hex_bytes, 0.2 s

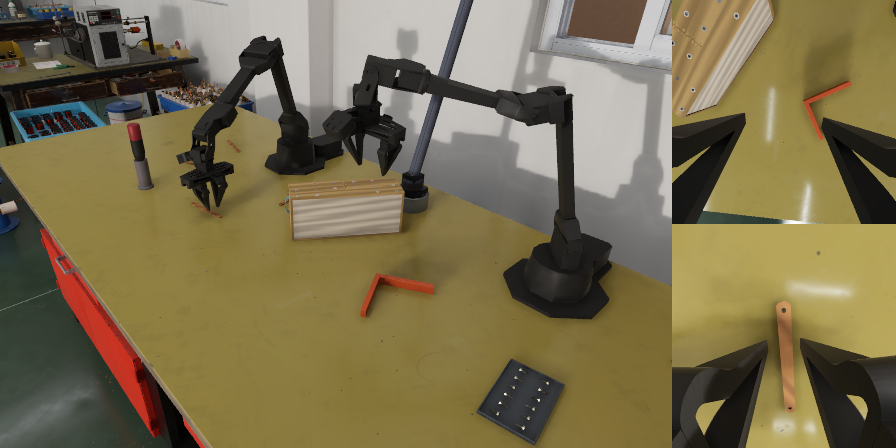R -341 634 1192, -1 100 -3, -64 -2 -77, 28. L 76 401 933, 4 99 10, 69 4 -72, 66. Camera 664, 0 50 86, 100 -1 0

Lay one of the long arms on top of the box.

83D80787780D80D801936800800800800800800000
